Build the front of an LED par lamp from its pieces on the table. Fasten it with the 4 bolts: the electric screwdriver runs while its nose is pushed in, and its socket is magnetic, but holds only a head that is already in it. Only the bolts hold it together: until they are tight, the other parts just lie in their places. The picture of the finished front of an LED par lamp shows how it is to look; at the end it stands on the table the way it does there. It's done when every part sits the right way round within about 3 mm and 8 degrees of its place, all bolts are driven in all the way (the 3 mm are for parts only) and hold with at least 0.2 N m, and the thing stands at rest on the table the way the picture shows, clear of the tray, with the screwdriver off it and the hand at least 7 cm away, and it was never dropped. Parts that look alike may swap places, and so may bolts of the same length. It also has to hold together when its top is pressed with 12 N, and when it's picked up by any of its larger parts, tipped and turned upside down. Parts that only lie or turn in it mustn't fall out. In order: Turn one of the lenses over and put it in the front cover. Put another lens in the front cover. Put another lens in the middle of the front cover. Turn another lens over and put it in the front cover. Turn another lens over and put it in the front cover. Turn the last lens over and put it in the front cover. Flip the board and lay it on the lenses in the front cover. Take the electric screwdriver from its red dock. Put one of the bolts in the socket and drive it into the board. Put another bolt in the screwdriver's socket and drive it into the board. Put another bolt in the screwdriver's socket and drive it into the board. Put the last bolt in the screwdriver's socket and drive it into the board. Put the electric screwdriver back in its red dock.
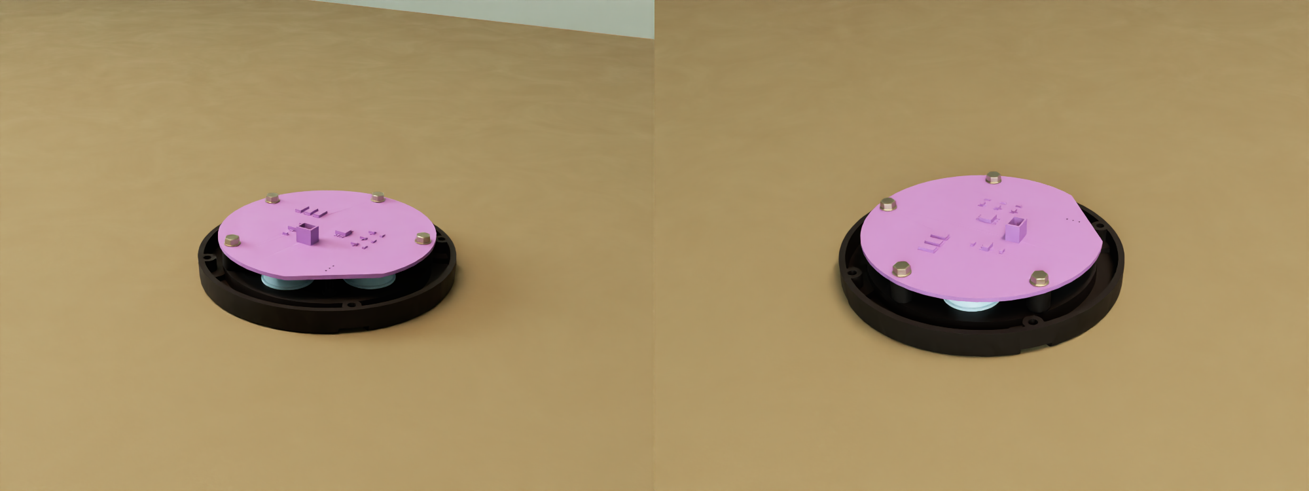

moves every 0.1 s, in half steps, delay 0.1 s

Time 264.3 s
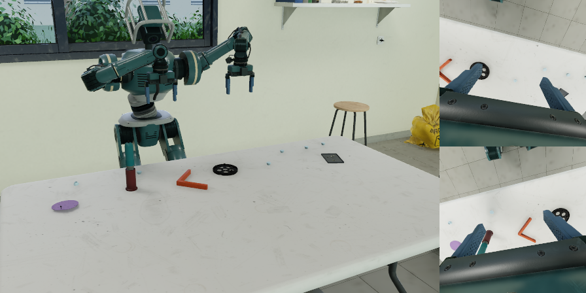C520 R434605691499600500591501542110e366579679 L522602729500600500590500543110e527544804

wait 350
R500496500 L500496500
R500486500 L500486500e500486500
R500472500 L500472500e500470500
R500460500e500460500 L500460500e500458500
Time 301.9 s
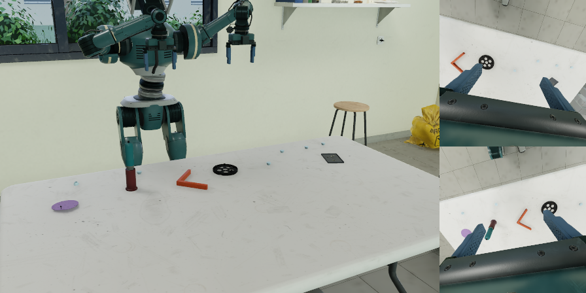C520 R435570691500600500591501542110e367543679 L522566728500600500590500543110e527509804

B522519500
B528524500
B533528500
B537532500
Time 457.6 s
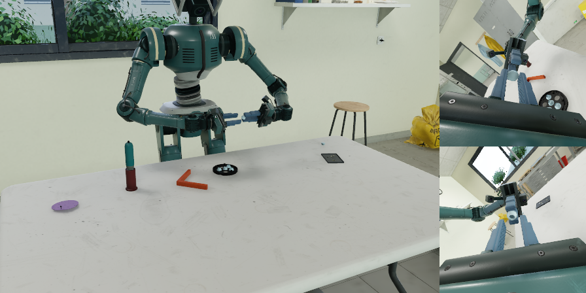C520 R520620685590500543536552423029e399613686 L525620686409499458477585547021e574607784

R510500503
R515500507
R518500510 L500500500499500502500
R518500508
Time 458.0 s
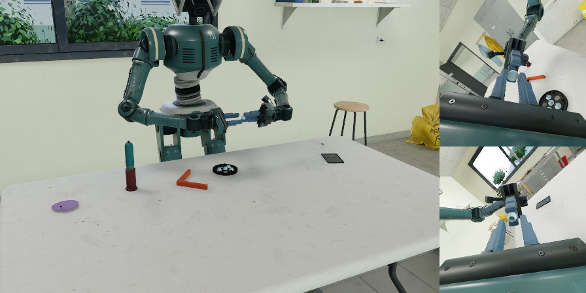C520 R522620686590500543536552423029e401613686 L525620686409499458477585547021e574607784

R515498507
R509498505
R506500502
hold
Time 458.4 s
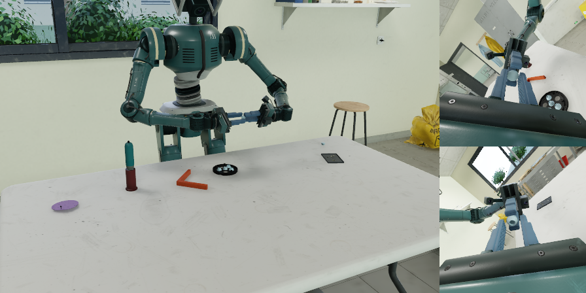C520 R525620688590500543536552423029e403614685 L525620686409498458476585547021e573607784

hold
hold
hold
Re501506509 Le485514501
hold
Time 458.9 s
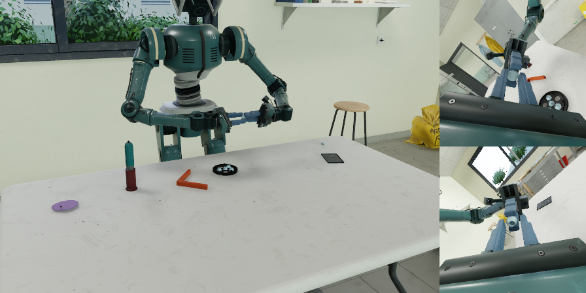C520 R525620688590500543536552423029e404614685 L525620686409498458476585547021e573607784

L500500500
hold
R500500500
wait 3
R500500500500500500491
hold
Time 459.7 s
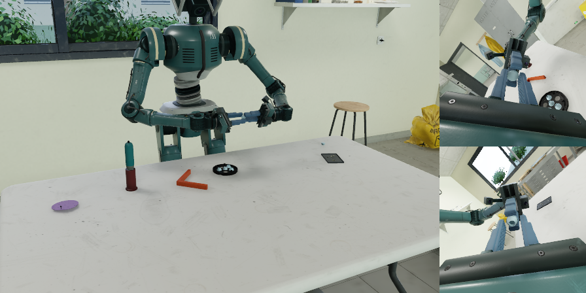C520 R525620688590500543536552423029e404615687 L525620686409498458476585547021e572609784

hold
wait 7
L500500500500500500515
L500500500500500500509
hold
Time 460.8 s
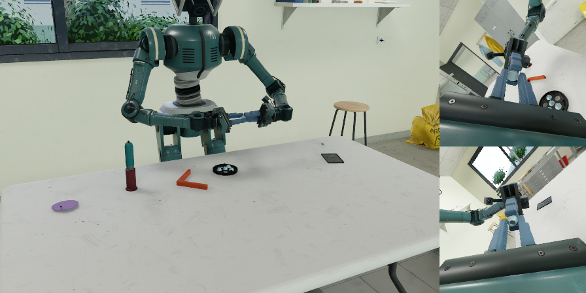C520 R525620688590500543537552423022e404615687 L525620686410498457476585547021e572609784

hold
hold
L502500501
R498500499 L508500502
R492506498498500506500 L516502507501500498500
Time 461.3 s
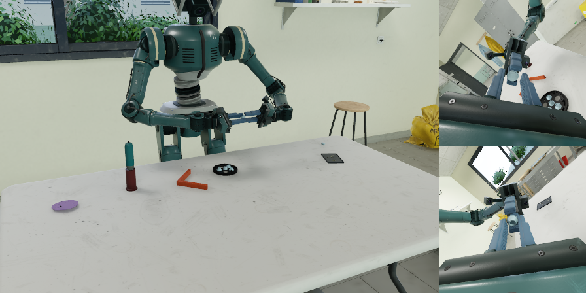C520 R525620688590500543536552423022e404615687 L525620686409498458476585547030e572609784

R487514494494500511500 L523504512503500497504
R484530493488500523500 L537510523508498494500
R479546493482500536500 L551518531514498490500
R473560491478500548500 L562528541520498483500
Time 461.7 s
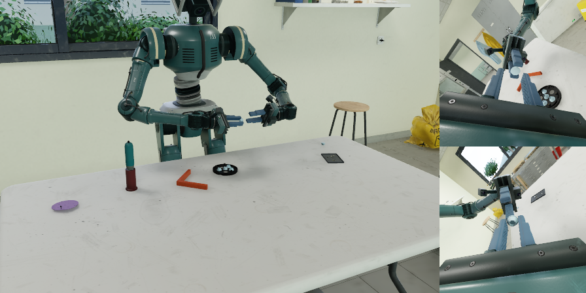C520 R522625687590514542529552420022e401611683 L532621690410503457479584551034e574606787

R471570491476500553500 L570536548526496479500
R470574488473500556500 L575538554529496476500
R470572490473498556500 L577538555529496476500
R468568488473500556500 L577538555529496476500
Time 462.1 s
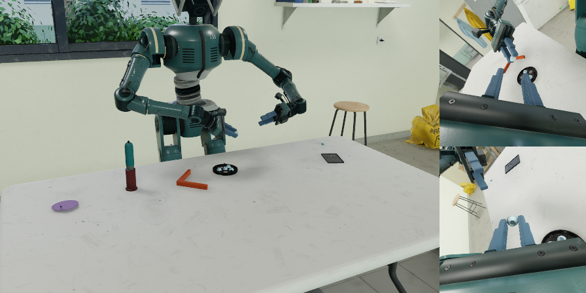C520 R516640685576555536511544411022e400596668 L548629701413526457490575566034e581596795

R466566487473500558500 L580538558529496476500
R467564485473500558500 L581540560530494474500
R469564486473502558500 L580538558530492474500
R466562487473502556500 L581540556527490475500
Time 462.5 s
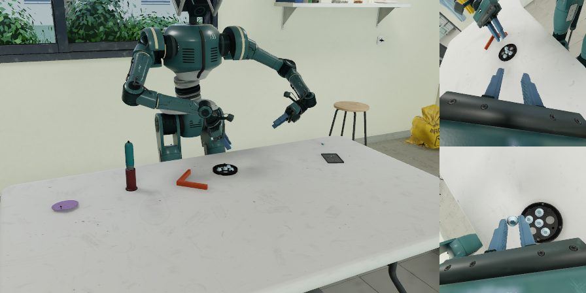C520 R509654682545587522496526404022e410589662 L565637713423551462500560580034e587584801

R464558488474500555500 L580542558525490475500
R467552491478500548500 L579540560525490475500
R475546494483500539500 L579536560526488473500
R483536494488500523500 L580536558526488473500
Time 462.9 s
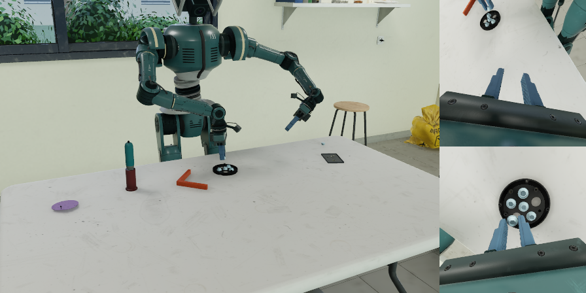C520 R502666679509599505489506401022e426588662 L583646726437571468503543590034e589574804

R492524498494500513500 L583538556526488473500
R496514501 L584536557526486473500
L584534559524486472500
L582532558520486471500
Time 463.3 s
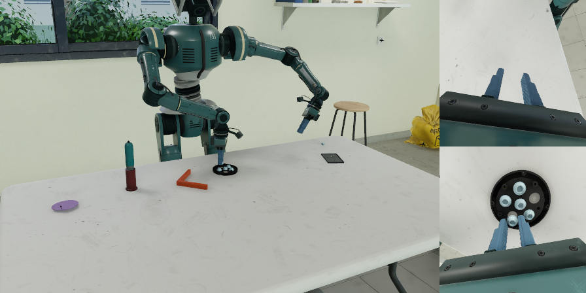C520 R500671679500600501488501401022e432589664 L601653738456587478500525597034e590569806

L583534561520484471500
L584532559520484471500
L582532558518484470500
L581534556518484470500
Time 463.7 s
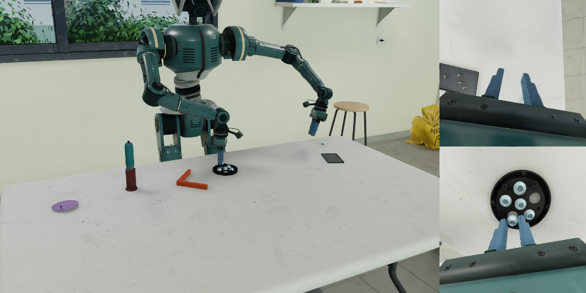C520 R500671679500600501488501401022e432589664 L619660751478597488492511599034e591566806

L576534552518486472500
L562532541514488477500
L545532529509490484500
L524526516506494489500
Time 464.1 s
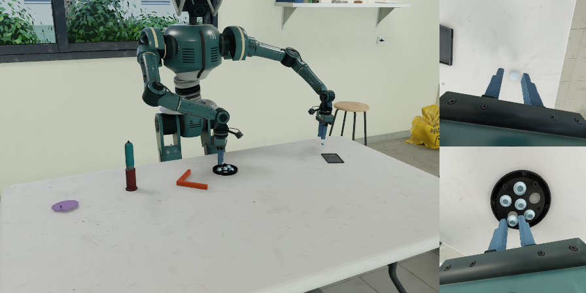C520 R500671679500600501488501401022e432589664 L634667762497600498484502599034e590570806

L508518507
L501510503
L500504500
hold
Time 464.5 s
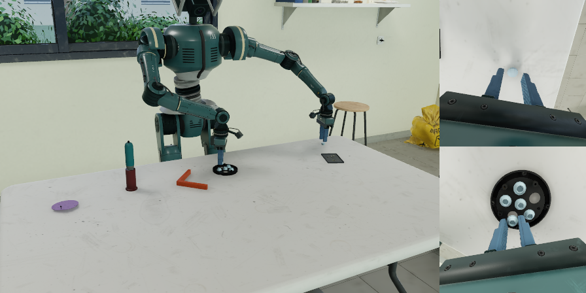C520 R500671679500600501488501401022e431589664 L636671763500600499482501598034e590573805

hold
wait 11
R501502498 L502506501
R501508498 L502512501
R502514501 L502518501
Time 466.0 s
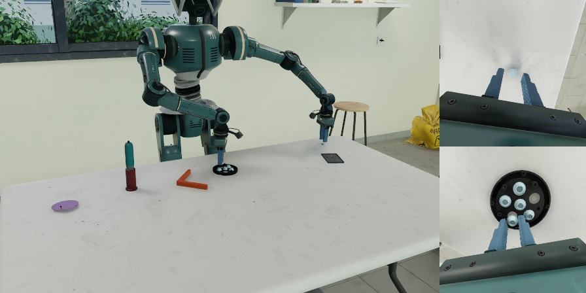C520 R500671679500600501488501401022e432589664 L636672763500600499482501598034e589574804

R500518500 L504520501
R500516500 L502516501
R500512500 L502510501500500500483
R500508500
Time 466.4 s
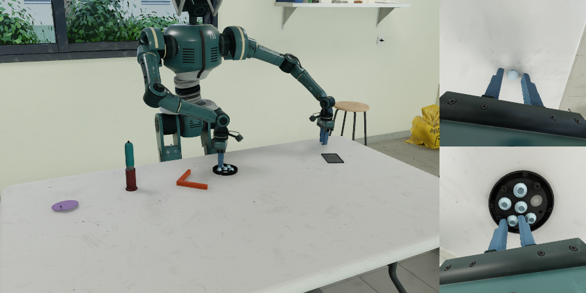C520 R500675679500600501488501401022e432591665 L637675763500600499482501598034e589577803

hold
R500502500
hold
R500500500
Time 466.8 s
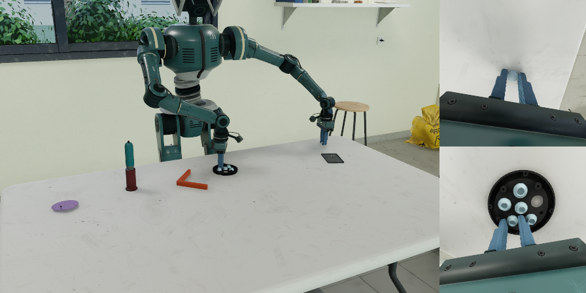C520 R500676679500600501488501401022e432591665 L637676763500600499482501598021e589578803

hold
Re497506503
hold
hold
hold
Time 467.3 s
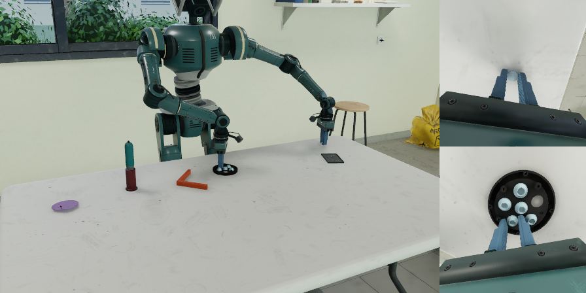C520 R500676679500600501488501401022e432592666 L637676763500600499482501598021e589578803

hold
R500500500500500500503
hold
R500498500
R500494500
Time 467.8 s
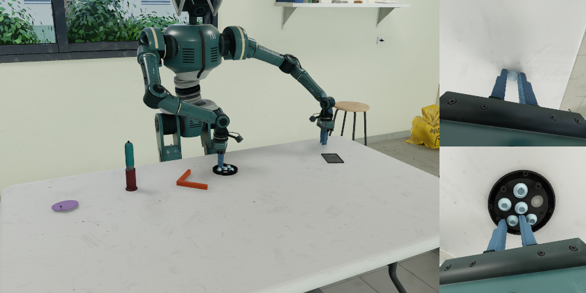C520 R500676679500600501488501401025e432592666 L637676763500600499482501598021e589578803

R500484500
R500470500
R500466500
R500470500
